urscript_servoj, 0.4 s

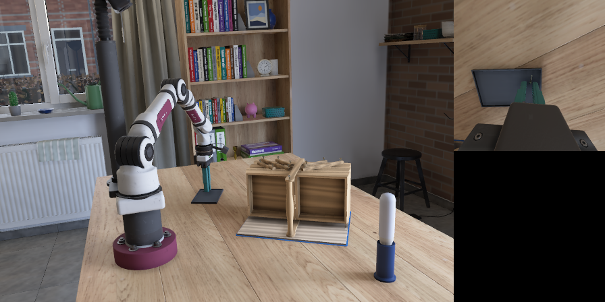R joints -58 58 73 -15 57 -106, 267 426 20, 0 0 -100, 52 86 0, 12. Camera -18 -1036 523, 24 94 -23, 96 -26 -6
servoj([-1.0135, 1.0134, 1.2691, -0.2678, 0.9968, -1.8487])
rq_move(216)

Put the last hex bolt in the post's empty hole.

servoj([-0.9604, 1.0021, 1.2494, -0.1384, 1.0543, -2.0117])
rq_move(197)
